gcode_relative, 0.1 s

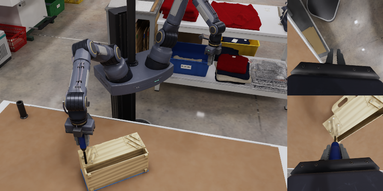R 523 -567 292, 0 0 -100, 62 79 0, 30. L 345 330 312, 0 -1 -100, -26 97 -1, 11. Base. Camera 1339 -799 1186, -66 43 -62, 54 84 2

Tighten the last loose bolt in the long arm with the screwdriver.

T1 G91 G1 X-0.2 Y-0.3 Z-0.4 A0.0 B0.0 C0.0 S0.4
T2 G91 G1 X0.1 Y0.3 Z-0.1
